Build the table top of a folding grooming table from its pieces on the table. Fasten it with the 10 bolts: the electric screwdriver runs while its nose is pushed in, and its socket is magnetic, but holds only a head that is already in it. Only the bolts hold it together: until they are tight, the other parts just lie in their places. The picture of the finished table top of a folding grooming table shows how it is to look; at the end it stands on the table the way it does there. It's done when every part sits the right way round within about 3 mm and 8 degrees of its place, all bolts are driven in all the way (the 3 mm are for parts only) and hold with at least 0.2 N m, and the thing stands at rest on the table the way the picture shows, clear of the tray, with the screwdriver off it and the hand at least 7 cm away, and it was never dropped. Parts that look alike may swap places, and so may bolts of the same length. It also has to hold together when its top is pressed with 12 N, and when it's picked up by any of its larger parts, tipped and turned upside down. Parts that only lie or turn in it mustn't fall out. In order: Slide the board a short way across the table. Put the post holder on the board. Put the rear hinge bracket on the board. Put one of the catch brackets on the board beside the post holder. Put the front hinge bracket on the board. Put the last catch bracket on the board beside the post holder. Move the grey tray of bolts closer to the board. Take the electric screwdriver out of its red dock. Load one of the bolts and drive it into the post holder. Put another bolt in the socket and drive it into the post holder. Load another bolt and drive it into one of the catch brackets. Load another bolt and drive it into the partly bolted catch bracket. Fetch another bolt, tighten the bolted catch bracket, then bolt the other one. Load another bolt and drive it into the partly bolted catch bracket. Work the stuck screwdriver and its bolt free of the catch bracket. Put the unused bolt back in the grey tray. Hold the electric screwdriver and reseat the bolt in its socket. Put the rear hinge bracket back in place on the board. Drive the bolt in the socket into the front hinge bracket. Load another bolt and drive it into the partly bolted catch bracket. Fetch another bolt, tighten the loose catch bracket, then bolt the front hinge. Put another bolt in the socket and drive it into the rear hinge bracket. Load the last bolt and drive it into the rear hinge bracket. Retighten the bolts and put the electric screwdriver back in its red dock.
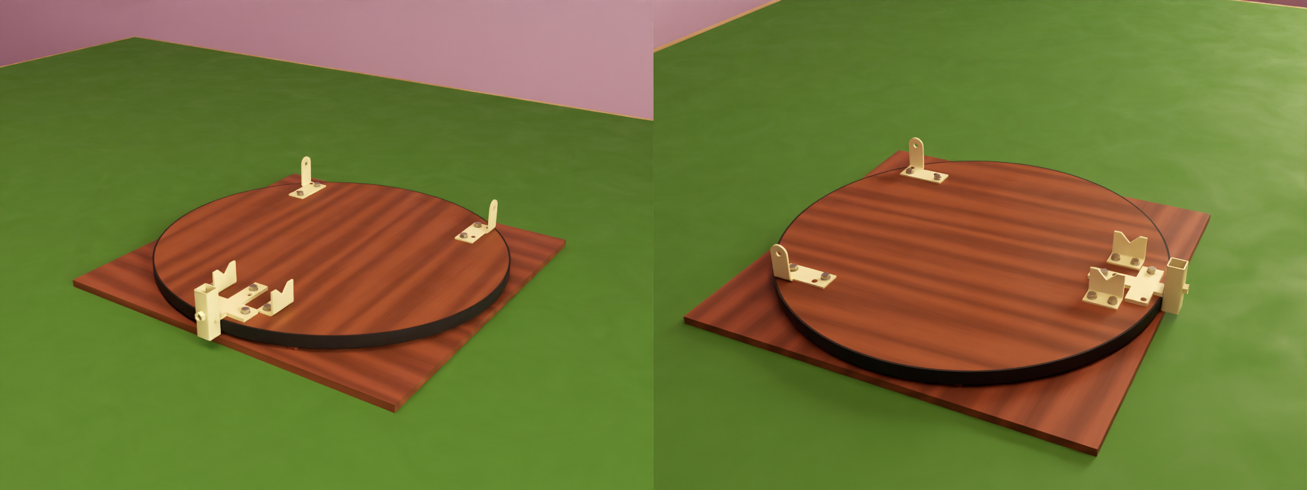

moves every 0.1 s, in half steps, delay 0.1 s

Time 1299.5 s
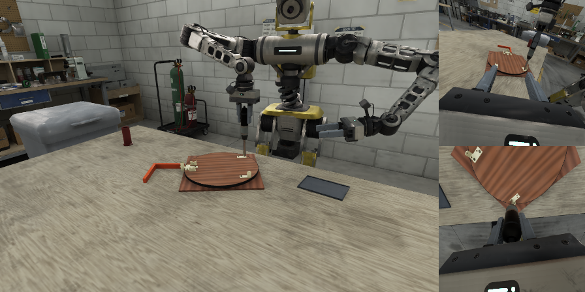C522 R523577504500600500413500550031e471494546 L582576465403515520520500598060e686527486

hold
hold
hold
hold
hold
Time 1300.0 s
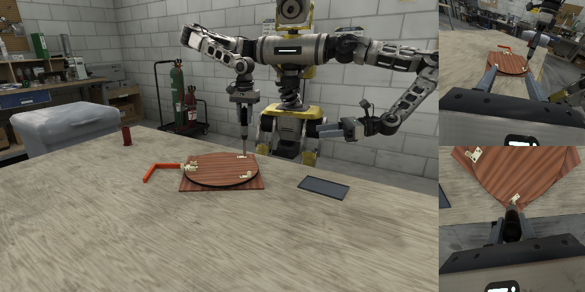C522 R523577504500600500413500550031e471494546 L582576465403515520520500598060e686527486

hold
R499500498
R499502498
R499504498
R499506498
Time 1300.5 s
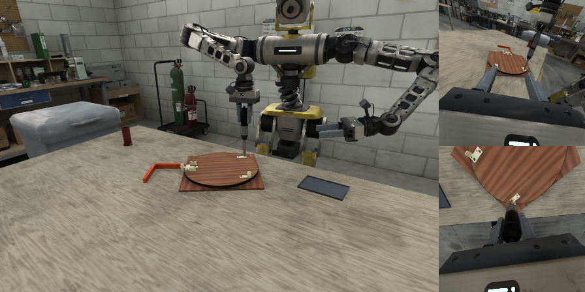C522 R523577504500600500413500550031e471494546 L582576465403515520520500598060e686527486

R499508498
R499510498
hold
R500508500
R500508500
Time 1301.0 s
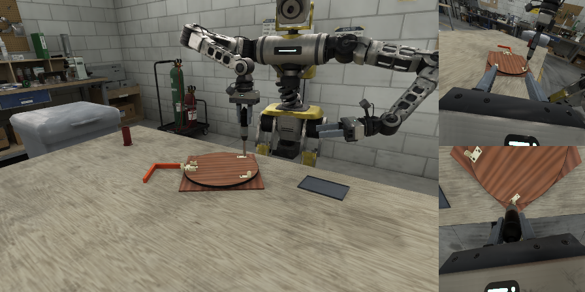C522 R523578504500600501413500550031e471495546 L582576465403515520520500598060e686527486

R499508498
R499510498
hold
hold
R499508498
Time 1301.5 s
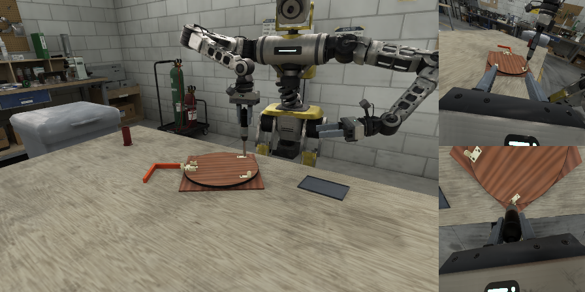C522 R523579504500600501413500550031e472495546 L582576465403515520520500598060e686527486

R499510498
hold
hold
hold
hold
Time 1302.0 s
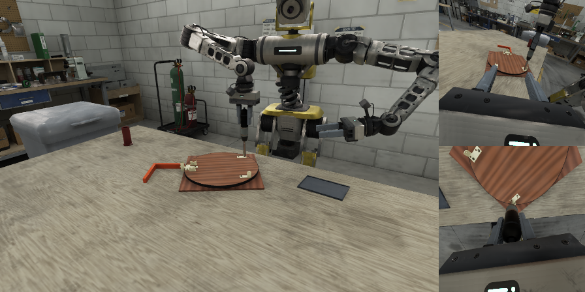C522 R523579504500600501413500550031e472495546 L582576465403515520520500598060e686527486

hold
hold
hold
R499506498
hold
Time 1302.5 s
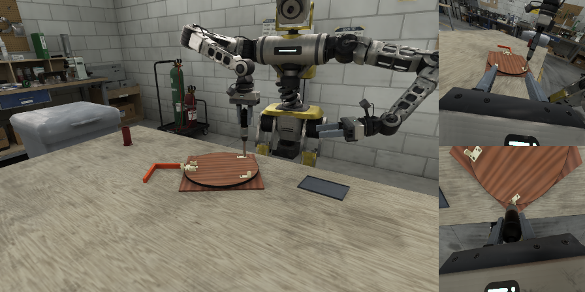C522 R523579504500600501413500549031e472495546 L583576465403515520520500598060e686527486

R497502500
R497500500
R498500501
R500500500
R500500500
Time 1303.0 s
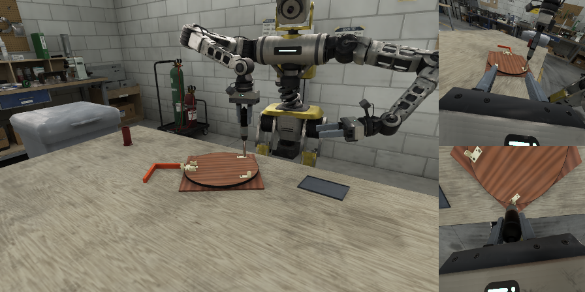C522 R523578504501600500413500550031e471495546 L582576465403515520520500598060e686527486

hold
hold
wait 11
R499500498
R499496498
R500488500
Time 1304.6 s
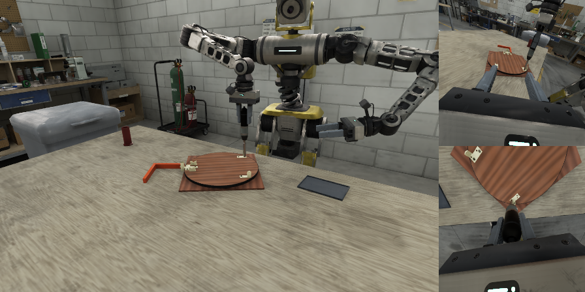C522 R523578504501600500413500550031e471495546 L582576465403515520520500598060e686527486

R500470500
R502450499
R502440499
R503440500e503466515
R501450502
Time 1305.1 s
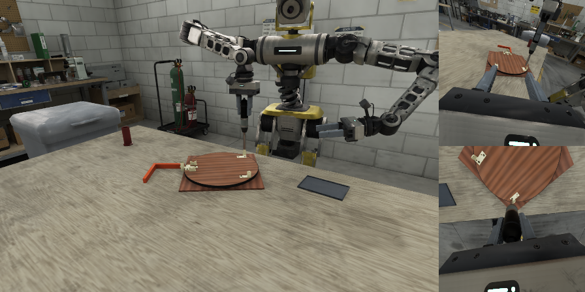C522 R523568504500600500413500550031e471491549 L582576465403515520520500598060e686527486

R501464502
R500482500
hold
hold
hold
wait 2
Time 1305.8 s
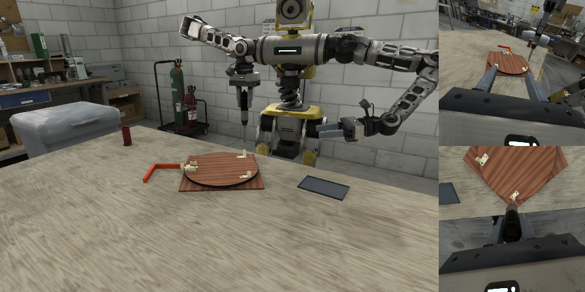C522 R523562504500600500413500550031e471487551 L582576465403515520520500598060e686527486

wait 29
R496498498
R485500493
R472500488
R453502480
R438504473
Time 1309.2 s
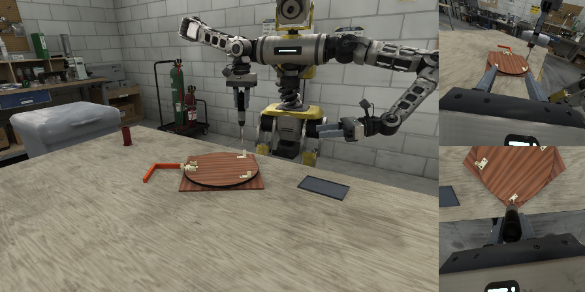C522 R519562502500600500413500550031e470487552 L582576465403515520520500598060e686527486

R426506467
R418504463
R413504462e491510511
R411504463
R413504462
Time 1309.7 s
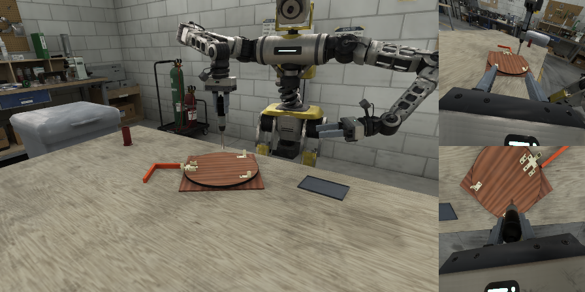C522 R497564493500600500413500550031e467492556 L582576465403515520520500598060e686527486

R416506462 L500500500
R417506461
R422508465
R438512473
R455514483
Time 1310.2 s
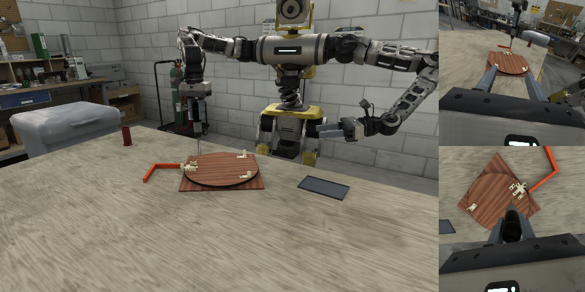C522 R475566484500600500413500550031e466497554 L582576465403515520520500598060e686527486

R476512490
R489508495
R497504500
R500500500
hold
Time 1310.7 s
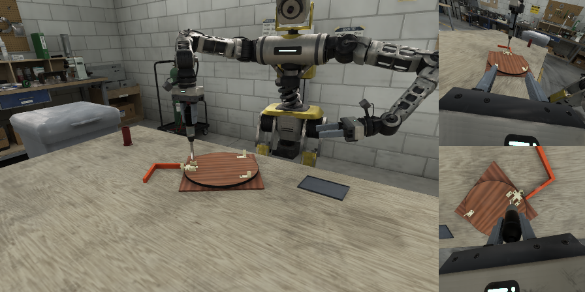C522 R470569482500600500413500550031e466499553 L582576465403515520520500598060e686527486

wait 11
R501500502
R501504502
R502510503
R505516506
R505520506
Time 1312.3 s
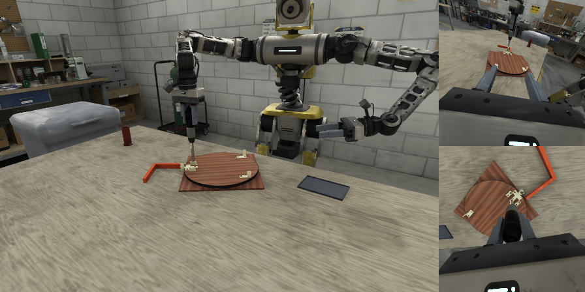C522 R471571482500600500413500550031e466500553 L582576465403515520520500598060e686527486

R504520505
R502518503
R501514502e502500496
R501512502
R500508500
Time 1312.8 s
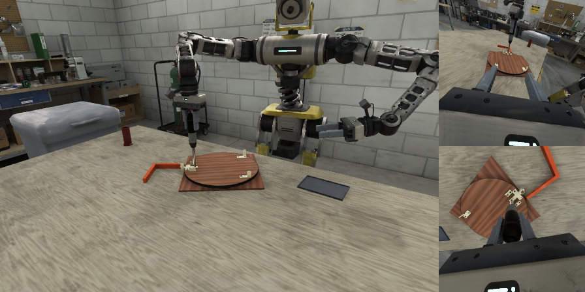C522 R472576484500600500413500550031e466502553 L582576465403515520520500598060e686527486

R500508500
R500508500
R500510500
R500510500
R500512500
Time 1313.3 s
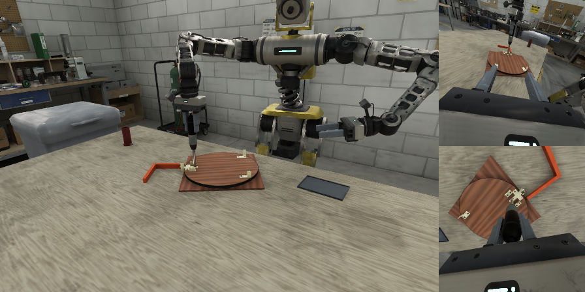C522 R472578484500600500413500550031e466502553 L583576465403515520520500598060e686527486

hold
R498510501
R498510501
hold
hold
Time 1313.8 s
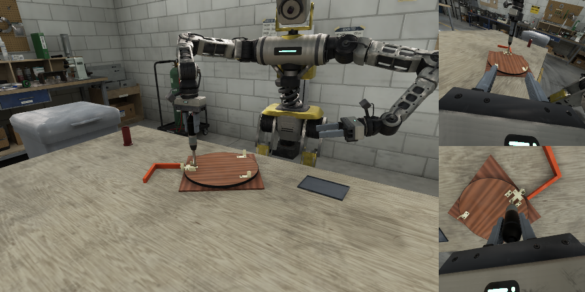C522 R472578484500600500413500550031e466503552 L583576465403515520520500598060e686527486

hold
hold
R498510501
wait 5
R500506500
R500502500
R498500501
R498502501
R500502500
hold
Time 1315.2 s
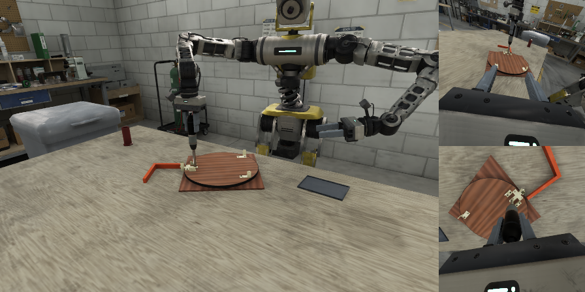C522 R472578484500600500413500550031e466502553 L582576465403515520520500598060e686527486

hold
hold
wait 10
R500502500
R500498500
R500494500
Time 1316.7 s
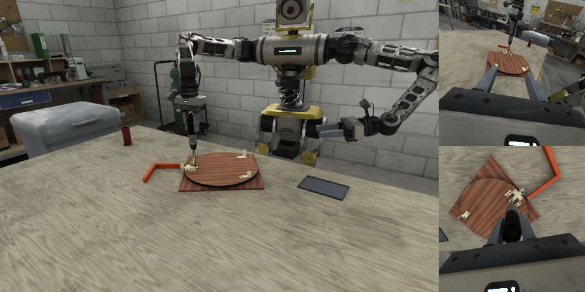C522 R472577484500600500413500550031e466502553 L582576465403515520520500598060e686527486

R499488496
R500482490
R500480480
R499492478
R498500477
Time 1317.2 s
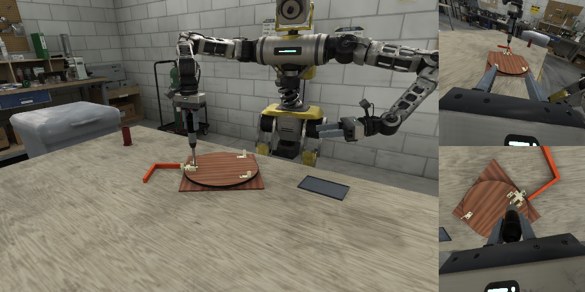C522 R472575481500600500413500550031e467502551 L582576465403515520520500598060e686527486

R497504480
R499506486
R500508493
R500508497
R500508500
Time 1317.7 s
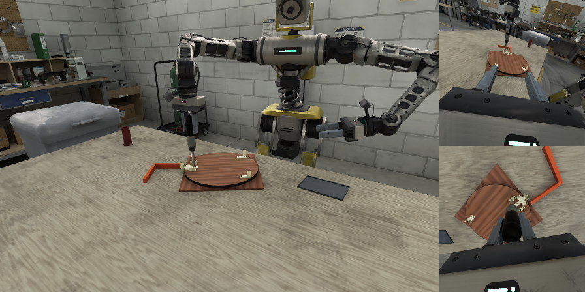C522 R471577477500600500413500550031e469503547 L582576465403515520520500598060e686527486

R500510500
R501510502
R501512502
R501512502
R501512502
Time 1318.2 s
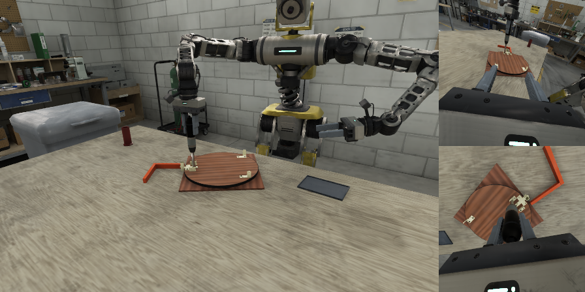C522 R471578477500600500413500550031e469504547 L582576465403515520520500598060e686527486

R500512500
hold
hold
hold
R498510501
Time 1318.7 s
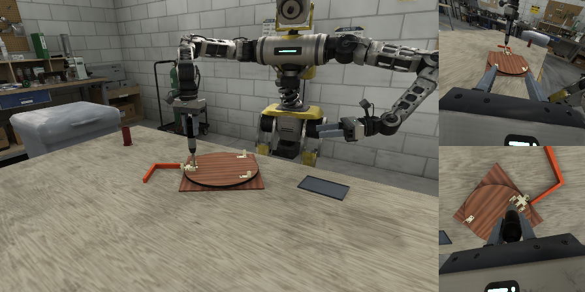C522 R471578477500600500413500549031e469505546 L583576465403515520520500598060e686527486

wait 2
R498510501
hold
R498508501
R500506500
R500502500
R500500500
R498500501
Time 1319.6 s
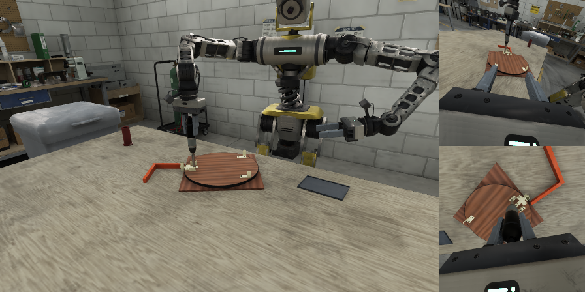C522 R471578477500600500413500550031e469504547 L582576465403515520520500598060e686527486

hold
hold
R500502500
hold
hold
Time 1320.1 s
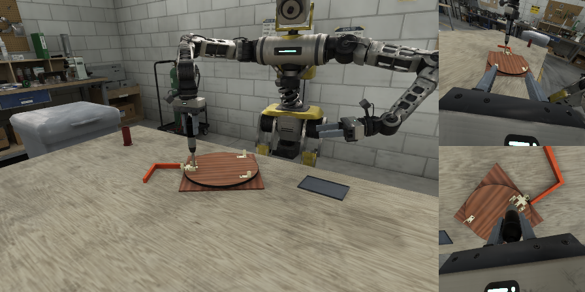C522 R471578477500600500413500550031e469504547 L582576465403515520520500598060e686527486

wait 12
R500500500
R500496500
R497490500
R494484499
R490482500
R486488501
R486498501
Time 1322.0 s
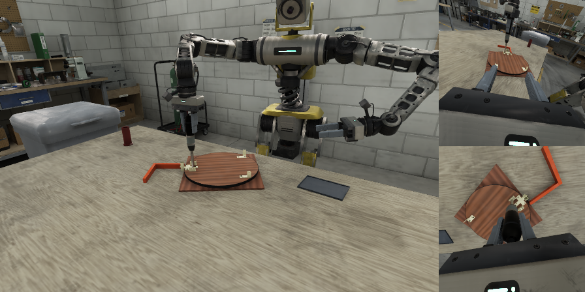C522 R470576477500600500413500550031e469503547 L582576465403515520520500598060e686527486

R489504498
R494508499
R497508500
R498508501
R500508500
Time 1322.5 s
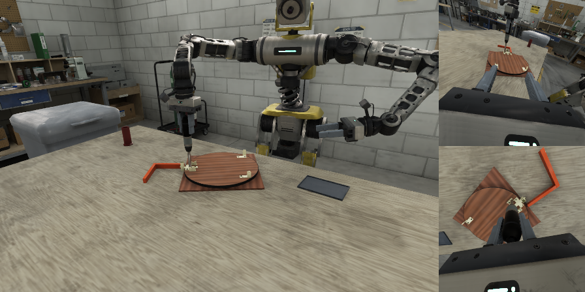C522 R468577477500600500413500550031e469504547 L582576465403515520520500598060e686527486

R500508500
R500508500
R500510500
R498510501
hold
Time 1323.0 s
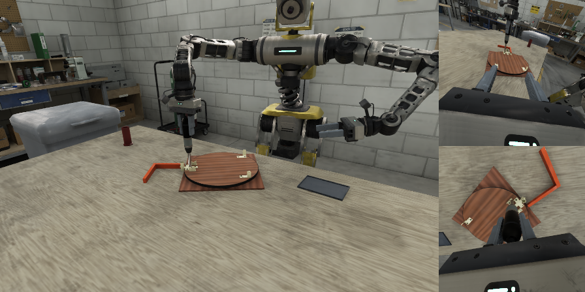C522 R468578477500600500413500550031e469505547 L582576465403515520520500598060e686527486

hold
R499510498
hold
hold
hold
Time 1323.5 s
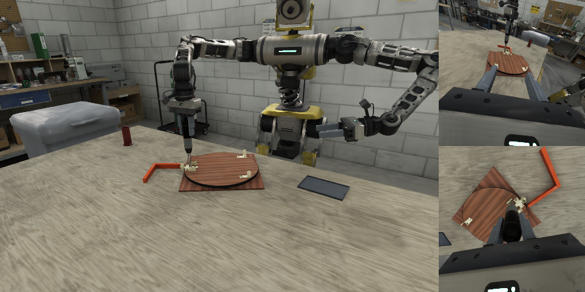C522 R468578477500600500413500550031e469505547 L583576465403515520520500598060e686527486

hold
hold
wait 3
R498506501
R498504501
R498500501
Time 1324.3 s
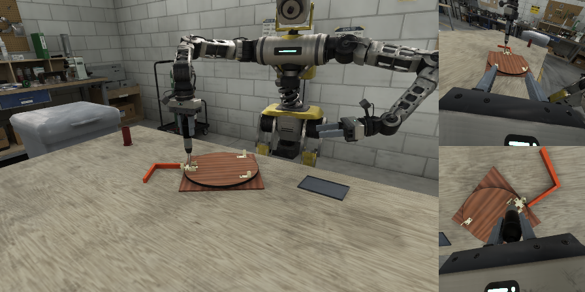C522 R468578477500600500413500550031e469505547 L583576465403515520520500598060e686527486

R500500500
R500500500
hold
hold
hold
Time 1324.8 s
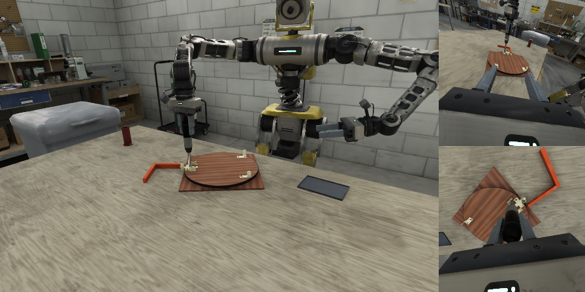C522 R468578477500600500413500550031e469505547 L582576465403515520520500598060e686527486

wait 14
R500498500
R498494501
R496488501
R492482503
R488482507
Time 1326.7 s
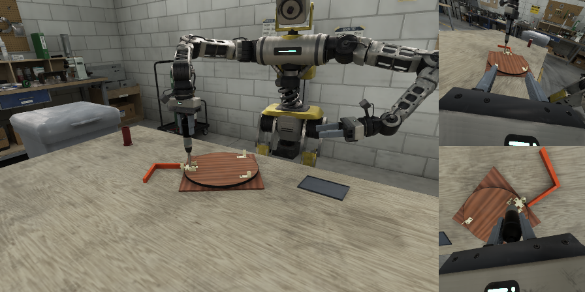C522 R467577477501600500413501550031e468505548 L582576465403515520520500598060e686527486

R487490509
R486498508
R488502507
R495506504e500498500
R498508501
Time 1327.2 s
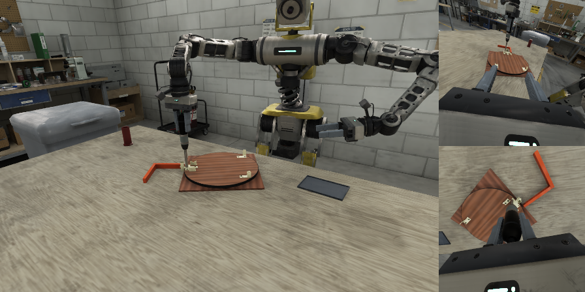C522 R464575479500600500413500550031e467504550 L582576465403515520520500598060e686527486

R502508499
R500508500
R500510500
R500514500
R498514501
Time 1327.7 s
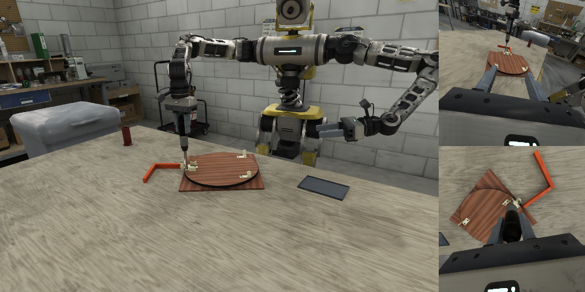C522 R464577479500600500413500550031e468504549 L583576465403515520520500598060e686527486

R498512501
R497512500
R497510500
hold
hold
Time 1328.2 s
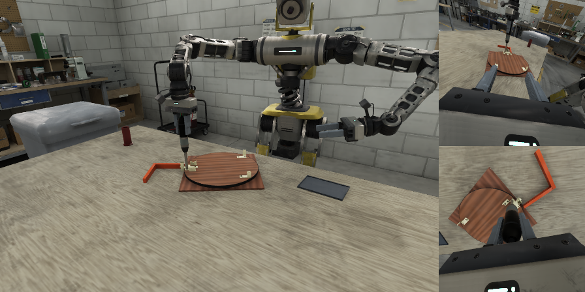C522 R464578479500600500413500549031e468505549 L583576465403515520520500598060e686527486

R498508501
hold
R498510501
R500510500
hold
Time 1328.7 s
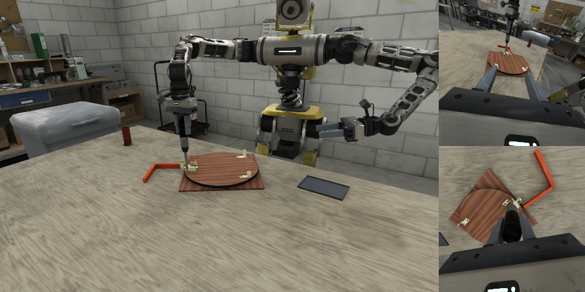C522 R464578479500600500413500550031e468505549 L583576465403515520520500598060e686527486

hold
R498508501
R498506501
R498502501
R500500500
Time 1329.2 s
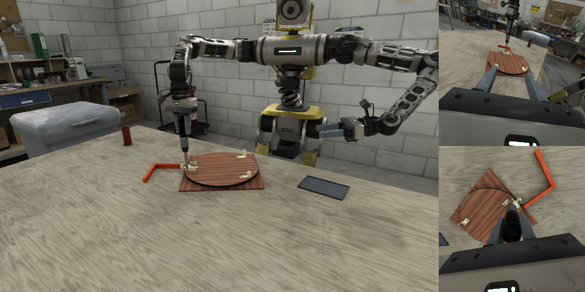C522 R464578479500600500413500550031e468505549 L583576465403515520520500598060e686527486

R500500500
R500500500
R498500501
hold
hold
hold
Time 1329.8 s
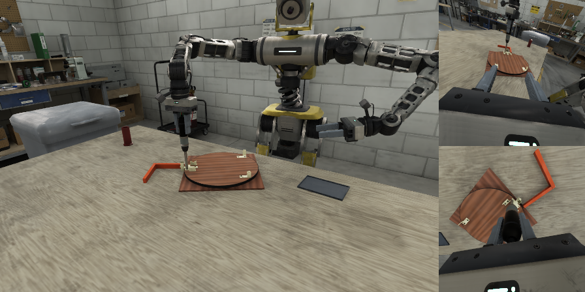C522 R464577479500600500413500550031e468505549 L582576465403515520520500598060e686527486

hold
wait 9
R499496498
R499490498
R500476500
R501456502
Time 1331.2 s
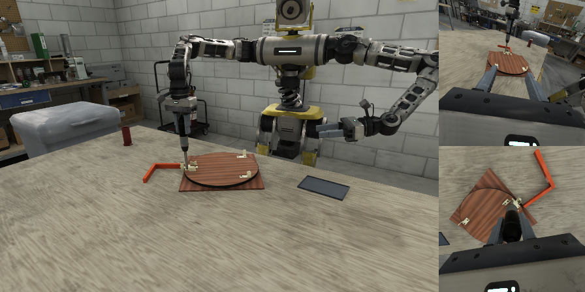C522 R464577479500600500413500550031e468505549 L582576465403515520520500598060e686527486

R501442502
R500440497
R499446498
R500458500
R501476502
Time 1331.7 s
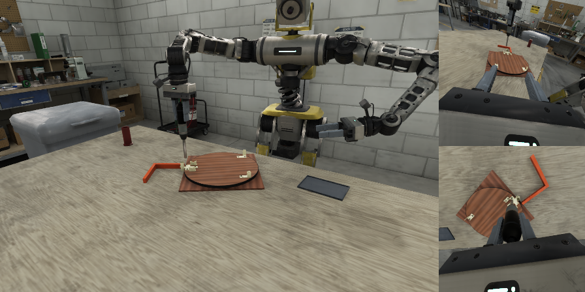C522 R464564479500600500413500550031e468499551 L582576465403515520520500598060e686527486

hold
R502498499
hold
R500498500
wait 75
B500500502
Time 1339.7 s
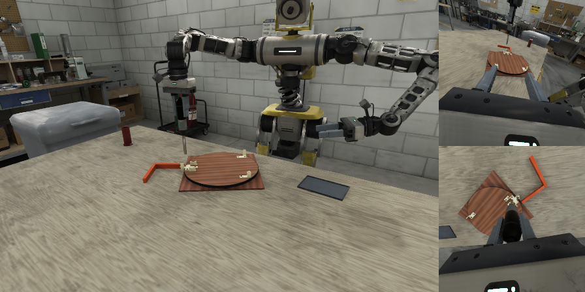C522 R464561479500600500413500550031e468498551 L582576465403515520520500598060e686527486

R504498495 L504500499 B500500507
R511498487500498500500 L512500499500498500500 B500500514
R519498479500494500500 L520500500500494500500 B500500522
R523498473500492500500 L524500502500494500500 B500500530
R524498472500494500500e522496472 L526500501500494500500 B500500537
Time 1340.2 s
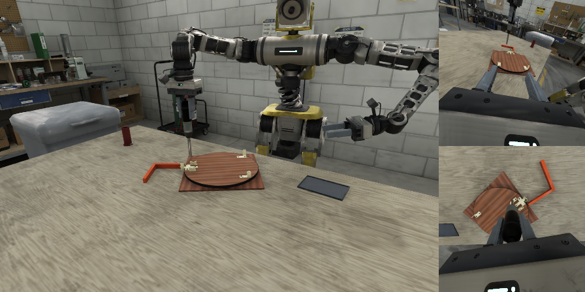C522 R471561470500600500410500543031e470498544 L590576465402515512512500599060e690525491

R524498475500494500500 L524500502500494500500 B500500543
R525496477500494500500 L522500503500494500500 B500500550
R525498480500494500500 L522500503500494500500 B500500556
R523498481498494501500 L521500505501494502500 B500500561
R523498483498494501500 L519500506500494503500 B500500566
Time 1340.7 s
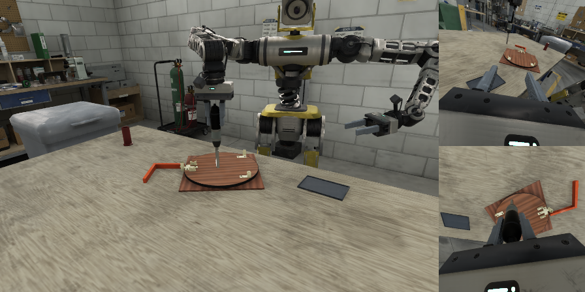C522 R498562445500600500402500520031e483498519 L615576469402516489489500599060e704520513

R522496486 L518500507498496501500 B500500570
R522498489500496500500 L515500507500496500500 B500500574
R519498491500496500500 L512498506500496500500 B500500578
R518498494500496500500 L510500507500496500500 B500500581
R516498495500496500500 L510500507 B500500583
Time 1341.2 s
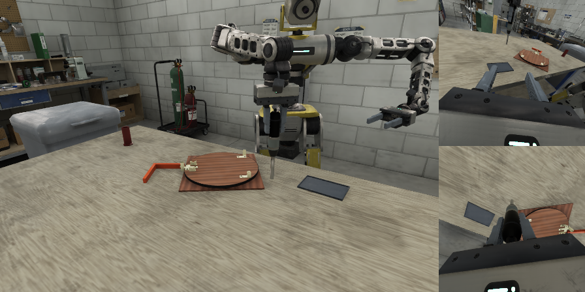C522 R541561424500600500401500489031e505499490 L645576483410515459458500591060e716517548

R513498498 L508500507500498500500 B500500584
R509498499 L505500504 B500500585
R506496501 L502500503 B500500585
R503498500 B500500584
L500500500 B500500583
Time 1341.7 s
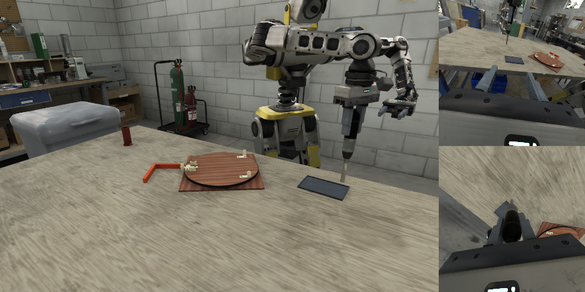C522 R592561418500600500410500457031e537500469 L670576507428515432431500572060e716515590

R497498500 L499500498 B500500582
R494496499 L498500497 B500500579
R489496498 L495500494 B500500575
R485498496500502500500 L496498491500502500500 B500500572
R484498495500504500500 L495498489500504500500 B500500568
